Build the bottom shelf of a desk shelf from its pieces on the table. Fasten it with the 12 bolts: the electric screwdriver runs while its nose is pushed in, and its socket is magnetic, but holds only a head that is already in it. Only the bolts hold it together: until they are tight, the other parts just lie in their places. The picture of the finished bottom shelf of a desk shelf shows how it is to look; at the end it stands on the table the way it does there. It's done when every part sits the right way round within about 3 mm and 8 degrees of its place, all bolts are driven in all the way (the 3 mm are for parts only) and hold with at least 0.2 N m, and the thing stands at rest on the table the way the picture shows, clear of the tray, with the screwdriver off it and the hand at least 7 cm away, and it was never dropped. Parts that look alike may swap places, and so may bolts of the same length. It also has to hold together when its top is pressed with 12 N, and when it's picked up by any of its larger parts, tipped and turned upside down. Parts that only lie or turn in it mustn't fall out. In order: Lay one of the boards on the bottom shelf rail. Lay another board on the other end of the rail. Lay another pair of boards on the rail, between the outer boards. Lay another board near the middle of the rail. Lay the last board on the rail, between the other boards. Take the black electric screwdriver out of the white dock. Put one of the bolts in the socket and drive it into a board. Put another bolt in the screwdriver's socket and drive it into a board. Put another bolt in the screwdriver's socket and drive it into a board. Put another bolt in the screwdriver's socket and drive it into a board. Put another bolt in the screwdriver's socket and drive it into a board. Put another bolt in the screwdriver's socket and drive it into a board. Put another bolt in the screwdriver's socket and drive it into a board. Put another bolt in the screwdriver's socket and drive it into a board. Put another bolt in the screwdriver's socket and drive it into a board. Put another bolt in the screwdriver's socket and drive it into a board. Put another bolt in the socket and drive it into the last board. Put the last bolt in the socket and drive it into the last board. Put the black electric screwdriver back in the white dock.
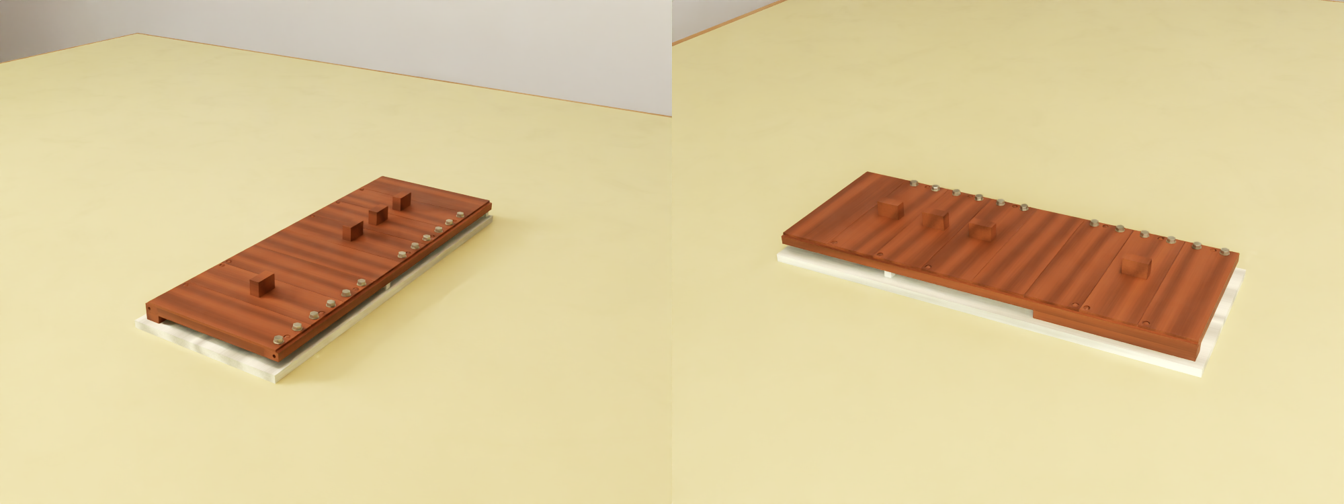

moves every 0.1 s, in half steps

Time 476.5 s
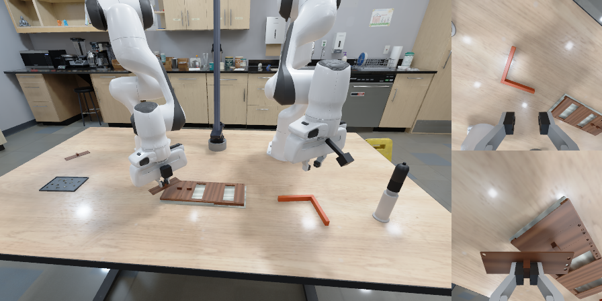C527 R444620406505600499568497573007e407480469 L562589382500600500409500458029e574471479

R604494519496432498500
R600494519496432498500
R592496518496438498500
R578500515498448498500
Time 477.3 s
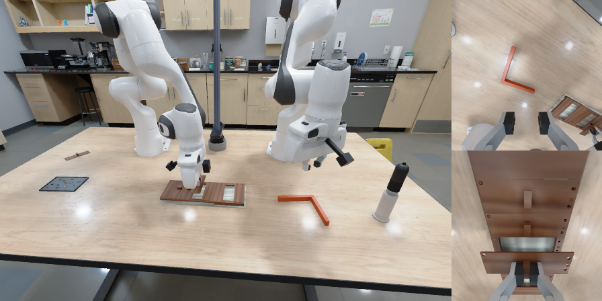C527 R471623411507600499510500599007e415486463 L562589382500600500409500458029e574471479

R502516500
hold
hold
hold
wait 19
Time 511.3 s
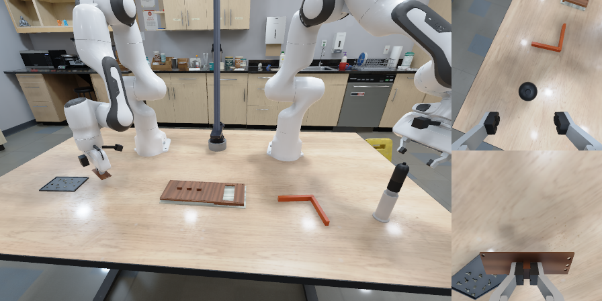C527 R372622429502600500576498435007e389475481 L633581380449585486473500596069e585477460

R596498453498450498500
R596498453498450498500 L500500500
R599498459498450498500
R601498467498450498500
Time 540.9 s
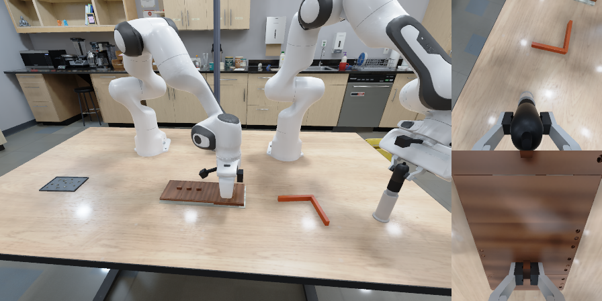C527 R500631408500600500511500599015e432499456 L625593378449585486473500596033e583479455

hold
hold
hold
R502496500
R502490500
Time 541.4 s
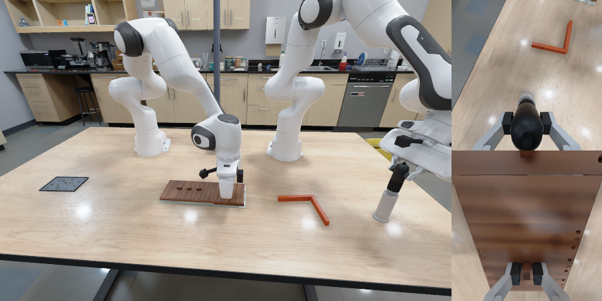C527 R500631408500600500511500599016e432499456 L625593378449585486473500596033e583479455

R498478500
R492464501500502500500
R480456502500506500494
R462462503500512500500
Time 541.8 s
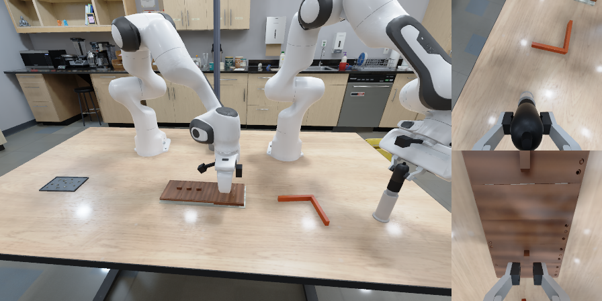C527 R498624408501600499513501599016e428495459 L625593378449585486473500596033e583479455

R440476505500520500500
R420490505500528500504
R404496505502534502514
R396498505502536502500
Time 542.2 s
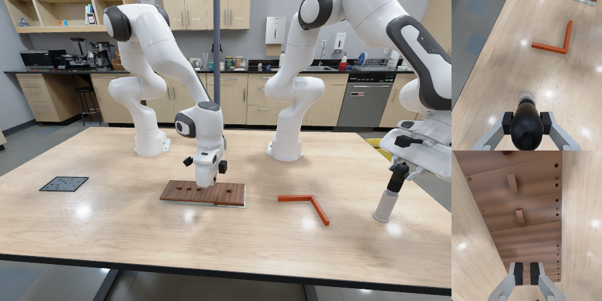C527 R482621409501600499532501595009e421488463 L625593378449585486473500596033e583479455

R394496501500536500500
R393498497500536500500
R393498491502536502487
R392498487502536502500
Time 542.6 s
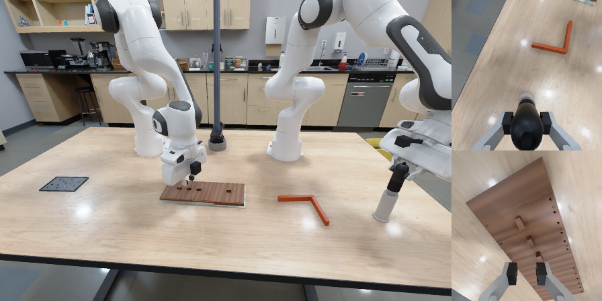C527 R459620409500600499556500583023e414482468 L625593378449585486473500596033e583479455

R394496481500536500500
R396496477500536500500
R396496477502536502500
R396498479502536502500
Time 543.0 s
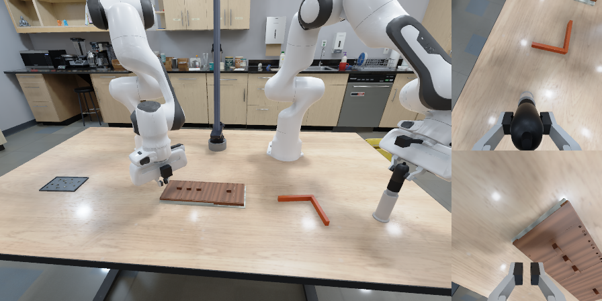C527 R437619405500600500576500565009e407480470 L625593378449585486473500596033e583479455

R396498481500536502500
R392500488500536500500
R391500492500536500500
R393498495500536502500
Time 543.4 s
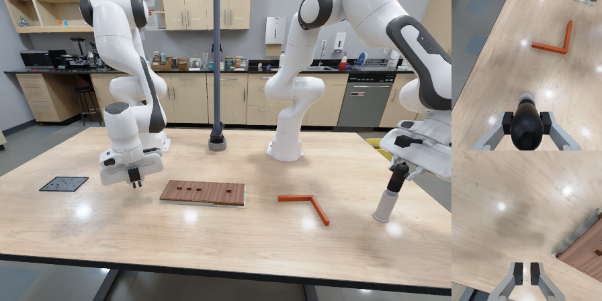C527 R414619402501600500591500543009e400479471 L625593378449585486473500596033e583479455

R396496499500536502500
R394498503500538500500
R392500506500538500500
R392500508500536502500
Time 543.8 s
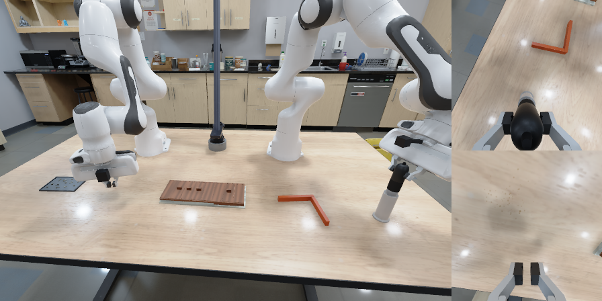C527 R392619402501600500599499516009e395478472 L625593378449585486473500596033e583479455

R393498512500536502500
R395496517500536500500
R395496519500536500500
R395496519500536502500
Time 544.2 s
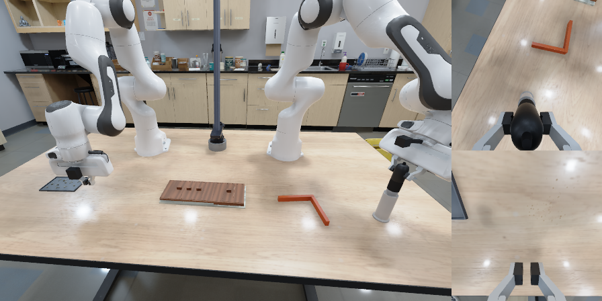C527 R369618406501600500599499490009e389478473 L625593378449585486473500596033e583479455

R394498524500536502500
R394500528500536500500
R396498529502538500500
R398494531502536502500
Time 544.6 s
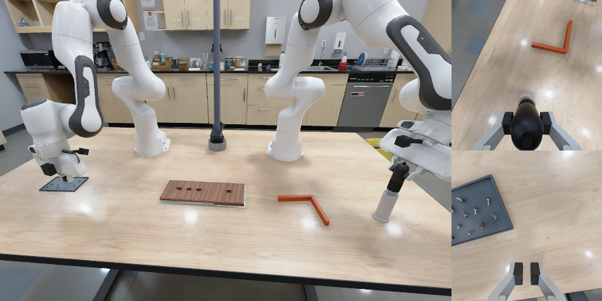C527 R347618411501600500593499463009e383478473 L625593378449585486473500596033e583479455

R403492533500536502500
R407496536500534500500
R419498533500530500500
R434500528500524502500
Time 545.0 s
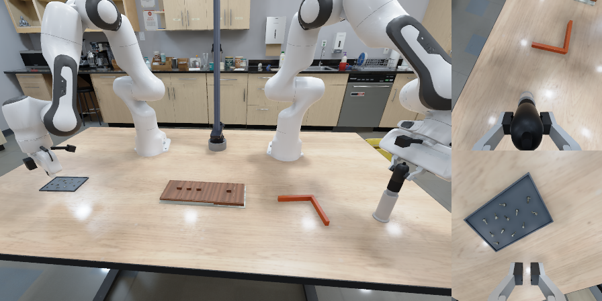C527 R328617418501600500581499441009e378479474 L625593378449585486473500596033e583479455

R454500520500518502500
R471502513500512502500
R482502506500506500500
hold
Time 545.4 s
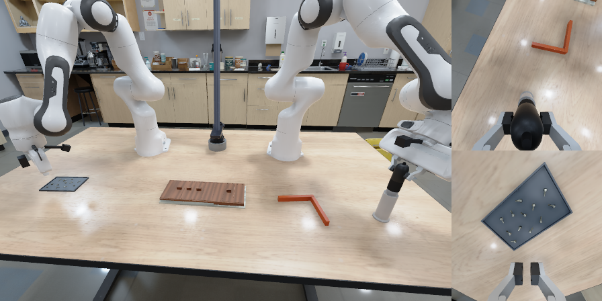C527 R320617421500600500575500434009e376480473 L625593378449585486473500596033e583479455

hold
hold
hold
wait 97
R498502502500498500500
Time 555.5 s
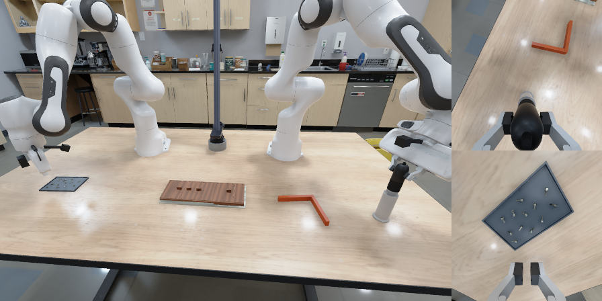C527 R320617421500600500575500434009e376480473 L625593378449585486473500596033e583479455

R499506506500494500500
R497512516500488500500
R494520525500480500500
R491528535500472500500
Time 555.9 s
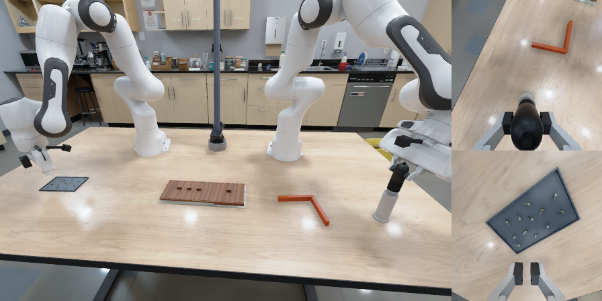C527 R319619425500600500580500441009e374481472 L625593378449585486473500596033e583479455

R490536543500466500500
R490538543500468502500
R493536533500474502500
R496528518500484500500
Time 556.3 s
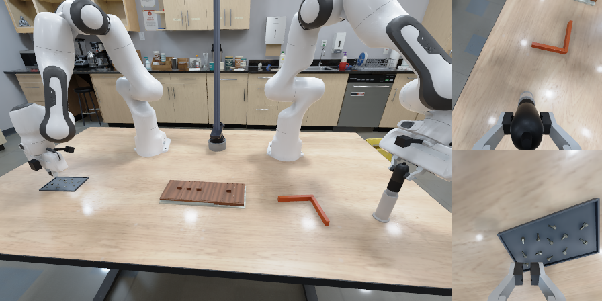C527 R317627433500600500592501461009e369483470 L625593378449585486473500596033e583479455

R499522510
R500512504500498500500
R502506502
hold
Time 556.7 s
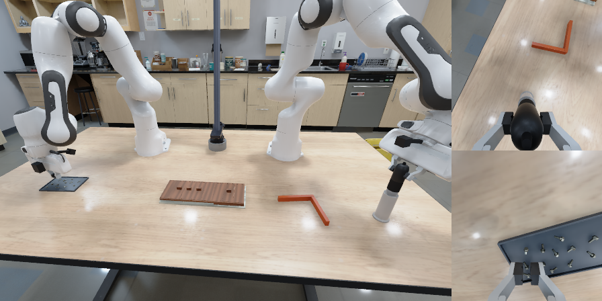C527 R317630434500600500593500464009e367485469 L625593378449585486473500596033e583479455

hold
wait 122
R498504500500502500500 L500498502
R498510498500504500500 L500492502
R498516498500506500500 L500484502
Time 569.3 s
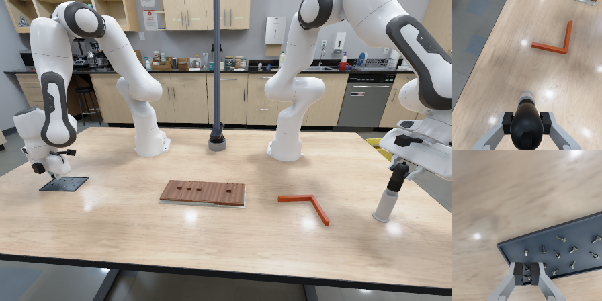C527 R317631434500600500592500462009e366486468 L625592378449585486473500596033e583479455

R498516498500506500500 L502474500
R498514498 L502462500
R498510500 L502450502
R500510502 L500438502
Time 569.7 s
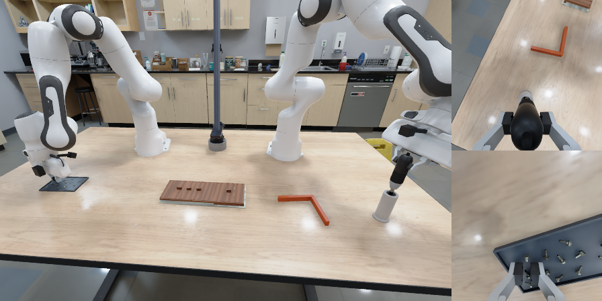C527 R317634434500600500592500460009e364488466 L625584379449585486473500596033e584477461

L500430500
L500424498
R500502500 L500422500
R500502500 L490426503500502500500
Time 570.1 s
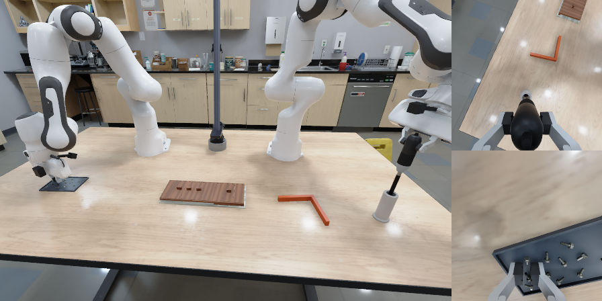C527 R317635434500600500592500460009e364488466 L625568379449585486473500596033e586474472

L473434508500508500500
R500500500 L445452513500514500500
L419474519500520500500
R502502500 L402490523500526500500e511498557
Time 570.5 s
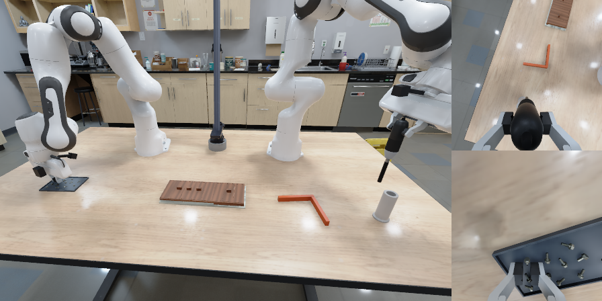C527 R317635434500600500592500460009e363488466 L612560382448585492484500599033e587472484

R500502500 L398494523500528502500
R500502500 L398494523500528502500
L396496525500526500500
R500502500 L396494527500526500500
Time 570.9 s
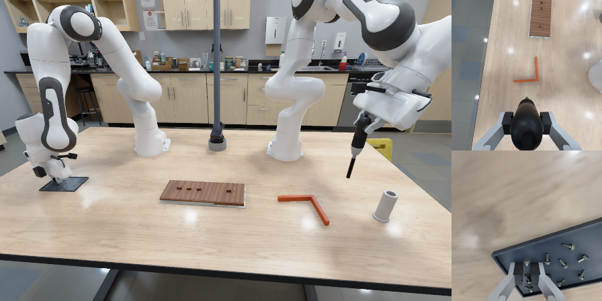C527 R317635434500600500592500460009e363489465 L590559388448585502504500600033e589472494

L394492528500528502500
L394490526500528502500
L396490525500528500500
R500504500 L400490525500526500500
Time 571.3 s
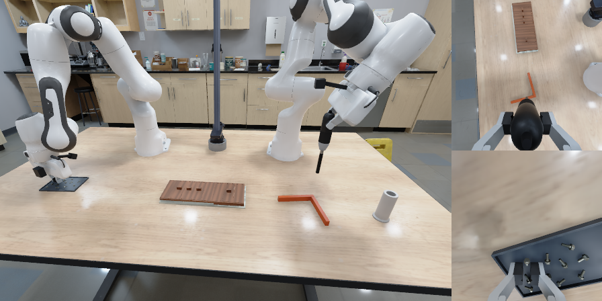C527 R317635434500600500592500460009e363489465 L568558393449585513525500597033e589473499

L400492525500526500500
L398494525500526502500
L398496525500528502500
L400496525500528502500
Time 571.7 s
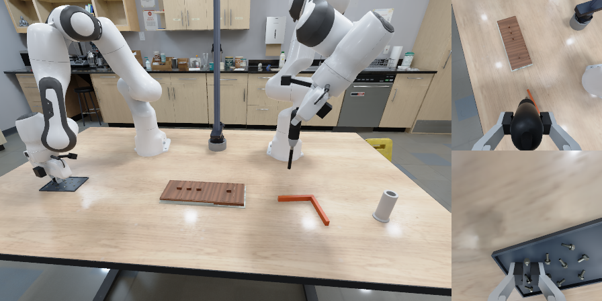C527 R317635434500600500592500460009e363489465 L546557399453585523543500590033e589473499

L400498525500526500500
L400498523500526500500
L398500525500526500500
L398502527500526502500
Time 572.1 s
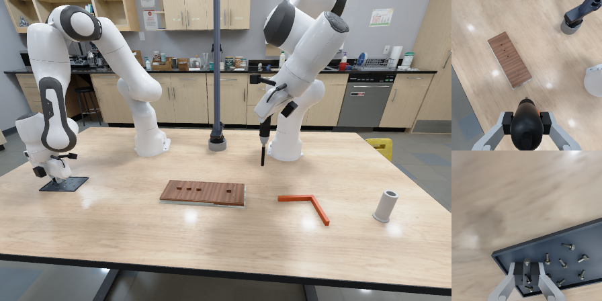C527 R317635434500600500592500460009e363489465 L524557404458585532560500580033e586472494

L400504527500526502500
L400502525500526502500
L400502525500526500500
L400502525500526500500
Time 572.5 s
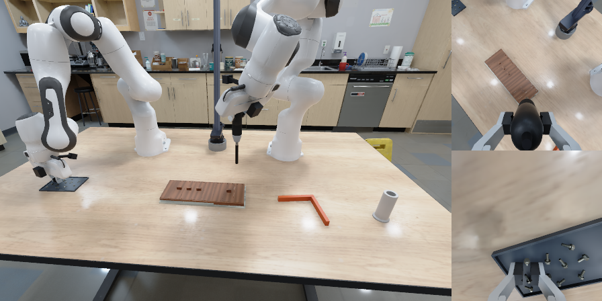C527 R317635434500600500592500460009e363489465 L503558410465585539575500566033e579471487

L400502525500526500500
L402502523500526502500
L410502522500522502500
L427502519500518502500
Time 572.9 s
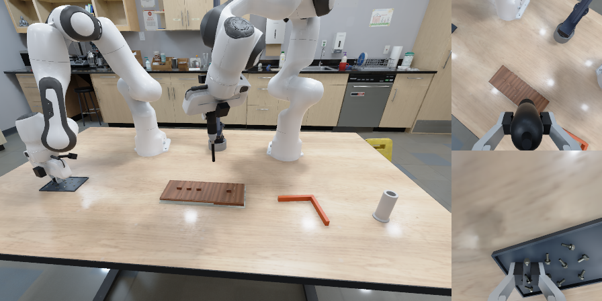C527 R317635434500600500592500460009e363489465 L483559415473585545585500552033e569472480

L445506513500514500500
L463510507500508500500
L482514504500504500500
L496510500
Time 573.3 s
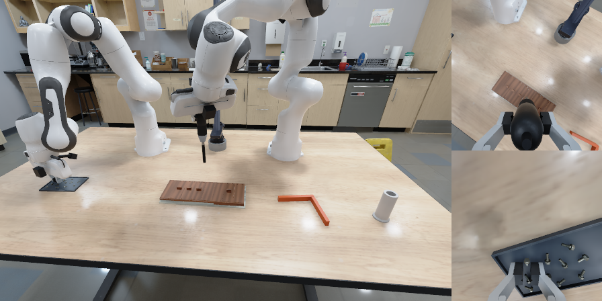C527 R317635434500600500592500460009e363489465 L477561417476585547588500547033e563473477

L500506500
hold
hold
hold
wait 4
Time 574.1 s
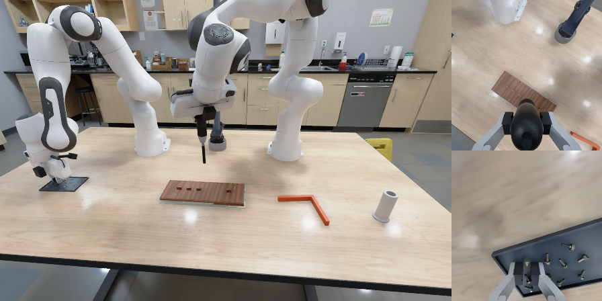C527 R317635434500600500592500460009e363489465 L477562417476585546588500547033e563473476

hold
hold
hold
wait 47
R500502500
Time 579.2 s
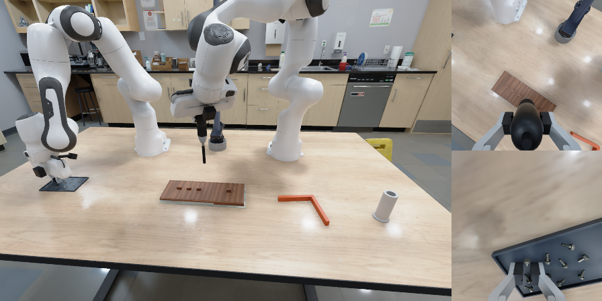C527 R317635434500600500592500460009e363489465 L477562417476585546588500547033e563473476

hold
R500500500
hold
R500498500
R500498500500500500491
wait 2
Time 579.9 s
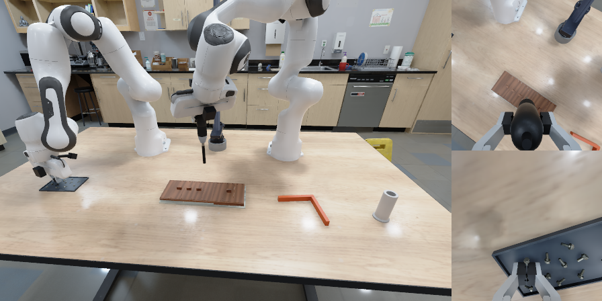C527 R317635434500600500592500460002e363488465 L477562417476585546588500547033e563473476

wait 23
R500494500
R500486500
R506474495500502500500
R515466489502504498500
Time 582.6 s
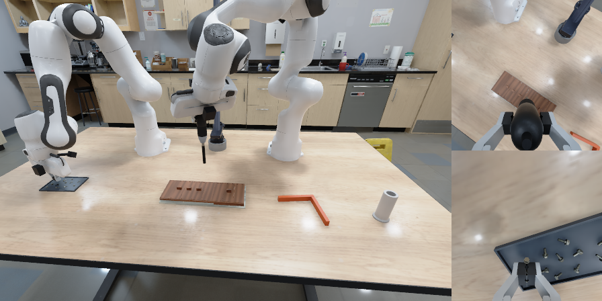C527 R317632434500600500591500459002e365487467 L477562417476585547588500547033e563473476

R532460473505510493500
R548460458507514487500
R564460448509518485500
R573460445511520483500
